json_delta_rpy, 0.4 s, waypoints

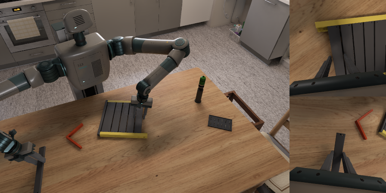R 448 -477 80, 3 30 -95, 39 87 28, 34. L 458 144 35, -8 -11 -99, -60 -79 14, 51. Base. Camera 1228 -305 1114, -59 38 -71, 56 83 -2

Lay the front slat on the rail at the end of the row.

{"right": {"position": {"x": 23.3, "y": 113.4, "z": 32.7}, "rotation": {"roll": 27.6, "pitch": -9.0, "yaw": 8.4}, "grip": 0.00}, "left": {"position": {"x": 0.5, "y": 0.1, "z": 7.2}, "rotation": {"roll": -0.1, "pitch": -0.1, "yaw": 0.0}}, "base": {"forward": 0.0, "left": 0.1, "turn_left": 0.0}}
